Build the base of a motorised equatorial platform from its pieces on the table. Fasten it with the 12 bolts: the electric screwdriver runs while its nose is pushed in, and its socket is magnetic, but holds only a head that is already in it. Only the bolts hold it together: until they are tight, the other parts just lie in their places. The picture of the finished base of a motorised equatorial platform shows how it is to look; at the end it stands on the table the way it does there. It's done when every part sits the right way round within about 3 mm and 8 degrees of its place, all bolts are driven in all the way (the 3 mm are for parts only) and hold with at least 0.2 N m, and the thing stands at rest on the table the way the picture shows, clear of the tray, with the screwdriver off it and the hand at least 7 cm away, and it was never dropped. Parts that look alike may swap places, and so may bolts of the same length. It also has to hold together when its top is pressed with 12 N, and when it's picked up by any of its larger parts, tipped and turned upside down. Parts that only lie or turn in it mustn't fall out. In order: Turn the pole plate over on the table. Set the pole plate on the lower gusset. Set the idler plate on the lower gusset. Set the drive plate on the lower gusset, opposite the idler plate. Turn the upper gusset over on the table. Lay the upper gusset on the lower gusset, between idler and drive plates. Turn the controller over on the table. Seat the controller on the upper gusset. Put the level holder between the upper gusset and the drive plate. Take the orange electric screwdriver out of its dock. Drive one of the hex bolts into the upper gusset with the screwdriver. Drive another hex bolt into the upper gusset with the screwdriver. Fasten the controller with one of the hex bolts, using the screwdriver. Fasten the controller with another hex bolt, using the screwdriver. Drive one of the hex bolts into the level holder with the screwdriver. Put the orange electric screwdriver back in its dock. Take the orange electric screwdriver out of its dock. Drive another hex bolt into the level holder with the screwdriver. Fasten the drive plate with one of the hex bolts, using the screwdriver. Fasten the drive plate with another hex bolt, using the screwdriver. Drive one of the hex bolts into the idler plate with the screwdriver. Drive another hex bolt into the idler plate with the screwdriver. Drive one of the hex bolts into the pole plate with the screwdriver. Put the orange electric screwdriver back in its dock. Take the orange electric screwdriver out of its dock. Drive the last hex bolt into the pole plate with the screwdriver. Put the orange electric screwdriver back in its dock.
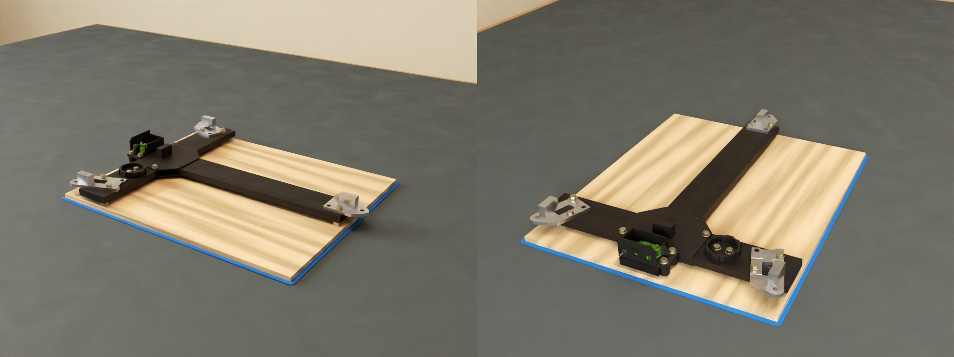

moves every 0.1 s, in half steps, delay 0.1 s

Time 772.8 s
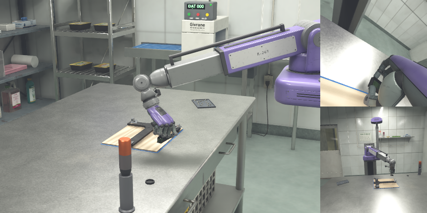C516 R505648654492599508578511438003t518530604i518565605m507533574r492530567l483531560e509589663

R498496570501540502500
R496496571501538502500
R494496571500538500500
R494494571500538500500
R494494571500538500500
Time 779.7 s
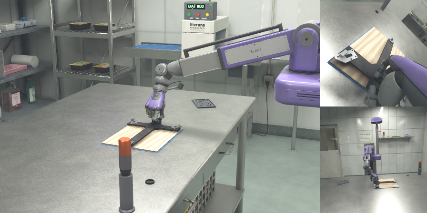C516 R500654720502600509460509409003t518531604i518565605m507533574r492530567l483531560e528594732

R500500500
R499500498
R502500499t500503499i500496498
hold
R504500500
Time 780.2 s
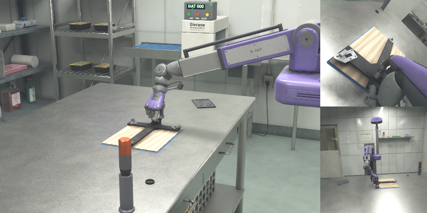C516 R500654720502600509460509409001t518531603i518562604m507533574r492530566l483531561e528595732

hold
R503500501t500503499i500497499
Ri500497499l501500500
hold
hold
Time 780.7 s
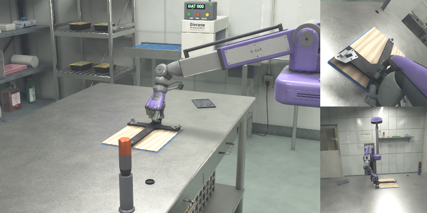C516 R500654720502600509460509409000t518533604i518562604m507533574r492530566l483531560e528595732

hold
hold
hold
hold
hold
hold
hold
hold
hold
hold
hold
hold
hold
hold
hold
Ri501496499
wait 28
Rt500501500i500498499
Rt500499500i500501500
hold
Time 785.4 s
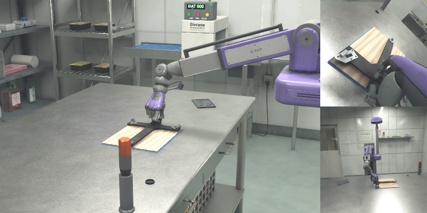C516 R500654720502600509460509409000t518533604i519562604m507533574r492530566l483531560e528595732

Rt500499500i500501500
Rt500499500i500501500
Rt500497501i500502501
Rt499493501i499505501m500500502r500500502l500500502
Rt499493502m500501507r500500505
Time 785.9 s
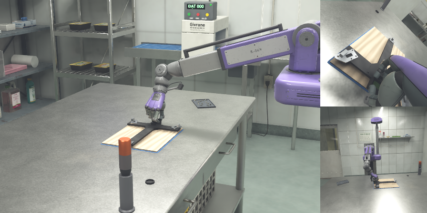C516 R500655720502600509460509409003t518531604i519564605m507533574r492530566l483531560e528595732

Rt499494501m500502508r500500506l499500502
Rt500499499m499503508r499501508l499501507
Rt500502499m499502506r499501506
Rm500501503r499501505l500501506
R502492499m500501502r500501502
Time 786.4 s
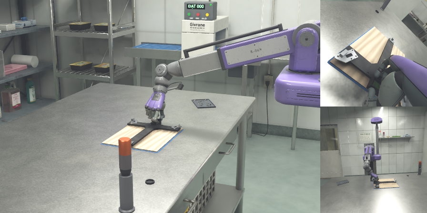C516 R500655720502600509460509409011t517526604i518568605m506536585r491531576l482532568e528595732

R502482499l500501502
R503474501
R501468502m500500501
R501476502l500500501
hold
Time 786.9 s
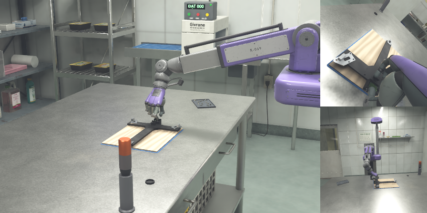C516 R500649720502600509460509409011t517527604i518568605m506536587r491531578l482532570e529591732

hold
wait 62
R501492497t500497500i499503500
R502480490500502500500t500495501i499506500
R503472479502506499500
R504476463503516496500
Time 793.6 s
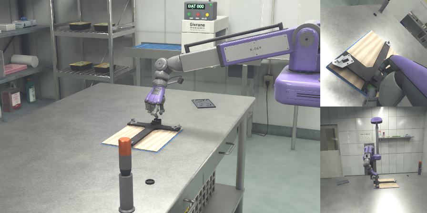C516 R500647719502600509459509409014t517524604i517571605m506536587r491531578l482532570e529588731

R504484443502524495500
R505492427502532495500
R506496415504536494500
R507498412503536492500
R507498412503536492500
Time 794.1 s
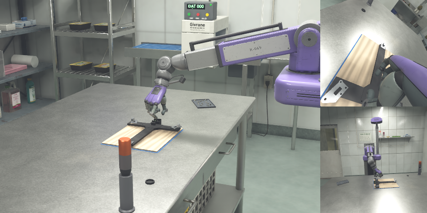C516 R501644703510599511440515422018t517522605i517574605m506536587r491531578l482532570e533584714

R507496412504536494500
R507496412504538494500
R507498412503538492500
R505500413501538493500
R503500414501536493500
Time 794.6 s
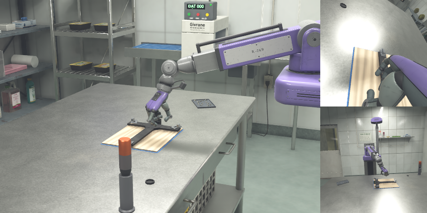C516 R503643679521597510418523447018t517522605i517574605m506536587r491531578l482532570e537582689

R505500413503536492500
R507500412503538492500
R508500414503538492500
R509498416503536492500
R507498417503536492500
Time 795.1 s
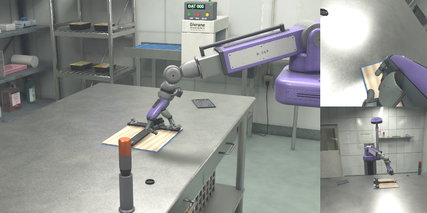C516 R504644655531595504407531479018t517522605i517574605m506536587r491531578l482532570e538582665

R505498418504538494500
R504498416501538493500
R506500415501538493500
R505502413503538492500
R506500415503536492500
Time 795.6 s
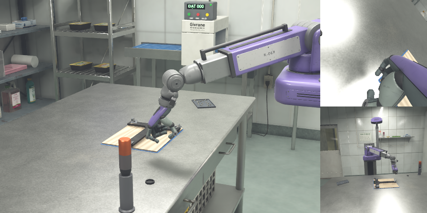C516 R506644632537593495408538513018t517522605i517574605m506536587r491531578l482532570e537581642

R506498415503536492500
R506498415503536492500
R505500418503536492500
R503504423503534492500
R504508434501528493500
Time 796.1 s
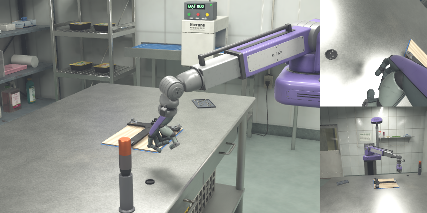C516 R508644609540590485421543544018t517522605i517574605m506536587r491531578l482532570e533582618

R505512454500516496500
R502512472499508498500
R501506488
hold
hold
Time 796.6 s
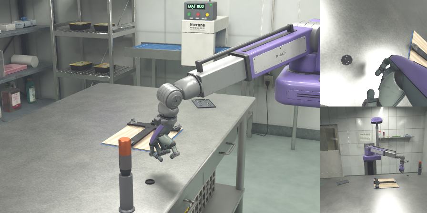C516 R508647597541589480430545556018t517522605i517574605m506536587r491531578l482532570e531584607

hold
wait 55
R498500496502500504500
R489504485505500511500
R479508475509498520500
R470512465514498529500
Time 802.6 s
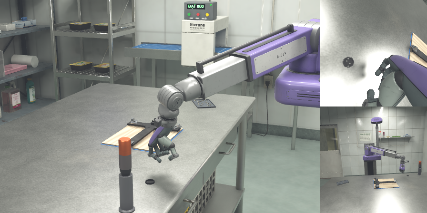C516 R506648595536592483428539557018t517522605i517574605m506536587r491531578l482532570e531585605

R464514462516500534500
R464516457517500536500
R468516460516498534500
R475516470514498529500
R481518478510500522500
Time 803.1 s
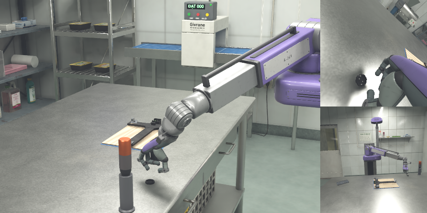C516 R496653585508600498420508559018t517522605i517574605m506536587r491531578l482532570e535593590

R486522485
R491520491
hold
hold
R501498502
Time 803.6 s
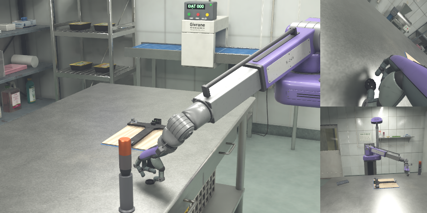C516 R493657582501600501419500559018t517522605i517574605m506536587r491531578l482532570e536599584

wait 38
R501502502
R500512500499498503500
R500516500
R502514499498500501500
R500508500
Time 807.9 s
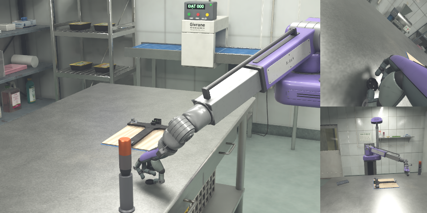C516 R493660582500600500419500559018t517522605i517574605m506536587r491531578l482532570e536601584

R501502502
hold
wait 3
Rt500502499i500499500
Rt500506499i500495500
hold
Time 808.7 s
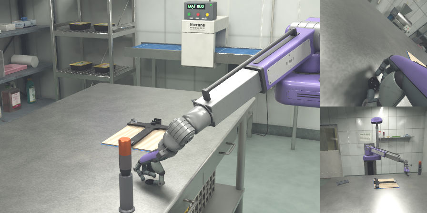C516 R493661582500600500419500559017t517523605i517574605m506536587r491531578l482532570e536602584

hold
Ri501496500
Ri501496500
Rt500497500i500499500
Rt500500499i500498499m500499498r500499498l501500499
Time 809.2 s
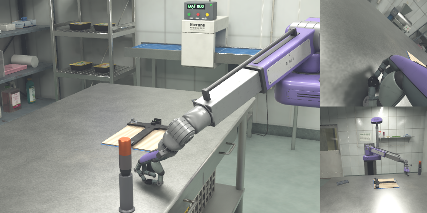C516 R493661582500600500419500559011t517527604i518569605m506536587r491531578l482532570e536602584

Rt500503498i500495498m500498496r500499496l501499497
Rt501505498m500498496r500499496l501499496
Rt501503499m500498496r500499496l501499496
Rt501504499m500499496r500499496l501499497
Rm500499496r500499496l501500497
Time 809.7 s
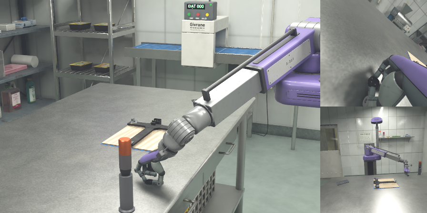C516 R493661582500600500419500559008t517527604i518567604m506534582r492530573l483531566e536602584

Rr500499496
Rm500500497r500500497l500500498
Rr500500497
hold
hold
Rt500503499
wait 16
Rt500504498
hold
hold
Ri501497500
hold
hold
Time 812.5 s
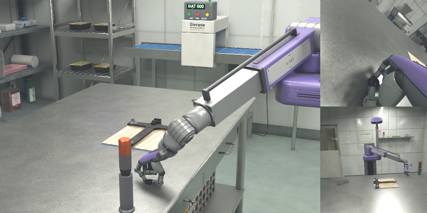C516 R493661582500600500419500559008t517528604i518568605m506533577r492529569l483531562e536602584

Ri500496499m500500499
Rl501500500
Rr500500498
Rl501500499
Rm500499499
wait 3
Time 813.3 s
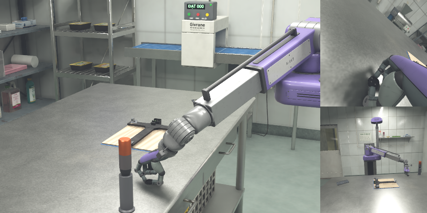C516 R493661582500600500419500559007t517528604i518568605m506533575r492529568l483531561e536602584

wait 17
R501494502
R501484502
R499472512500504500500i501495499
R499462529500510500500t501505499i501494498
R495462555498518501500m500500499r500500498l501500499
